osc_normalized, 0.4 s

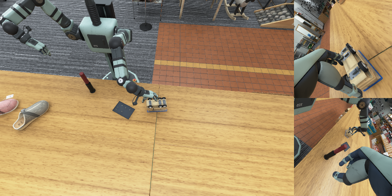R 382 -254 328, 0 0 -100, 18 98 0, 10, tips 13 24 104, 13 56 105, 5 37 62, -9 34 55. L 546 454 116, -1 7 -100, 25 -97 -7, 81, tips 12 10 103, 18 -86 105, 4 -89 105, -10 -88 103. Base. Camera 1009 498 983, -49 -7 -87, -11 99 -1

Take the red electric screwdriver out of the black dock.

[0.000, 0.000, 0.000, 0.000, 0.000, 0.000, 0.76, 0.000, 0.000, 0.000, 0.000, 0.000, 0.000, 0.000, 0.000, 0.000, 0.000, 0.000, 0.000, 0.000, -0.001, 0.020, 0.000, 0.001, -0.007, -1.00, 0.000, 0.000, 0.000, 0.000, 0.000, 0.000, 0.000, 0.000, 0.000, 0.000, -0.008, 0.002, 0.000, 0.000, 0.000]
